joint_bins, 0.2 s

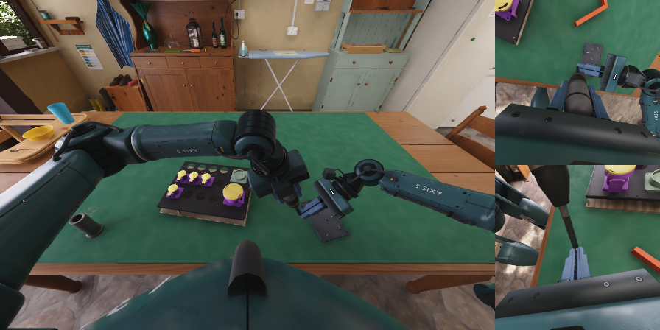R joints 55 64 -77 104 -61 61 -82, 372 -175 77, -18 70 -69, 97 26 0, 2. L joints 82 14 -80 114 -105 77 -71, 350 -101 206, 12 -42 -90, 13 -89 44, 35. Torso joints 367. Base. Head 0 44. Camera 112 0 538, 72 0 -70, 0 -100 0

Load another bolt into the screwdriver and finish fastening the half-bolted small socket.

128 128 128 128 128 128 128 0 122 133 130 135 120 125 157 59 128 128 128 128 128 128
